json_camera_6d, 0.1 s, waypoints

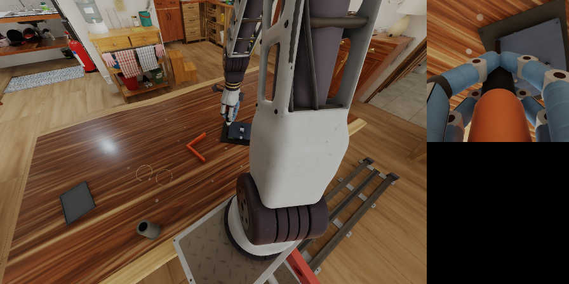R 75 -119 670, 1 64 77, 48 -68 56, 0, tips 20 -5 145, 18 8 146, -18 7 146, -18 -6 146. Base. Head -34 50. Camera 1354, 0 -64 -77
{"arm": {"position": [0.075, -0.119, 0.670], "rotation": [-0.879, -0.362, 0.309, 0.476, -0.680, 0.558], "gripper": 0.000, "thumb": [0.020, -0.005, 0.145], "index": [0.018, 0.008, 0.146], "middle": [-0.018, 0.007, 0.146], "ring": [-0.018, -0.006, 0.146]}, "base": [0.000, 0.000, 0.000], "head": [-0.595, 0.873]}

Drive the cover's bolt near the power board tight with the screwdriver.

{"arm": {"position": [0.075, -0.119, 0.669], "rotation": [-0.880, -0.365, 0.305, 0.475, -0.680, 0.558], "gripper": 0.000, "thumb": [0.018, 0.003, 0.141], "index": [0.018, -0.009, 0.137], "middle": [-0.018, -0.009, 0.138], "ring": [-0.018, 0.013, 0.137]}, "base": [0.000, 0.000, 0.000], "head": [-0.583, 0.873]}
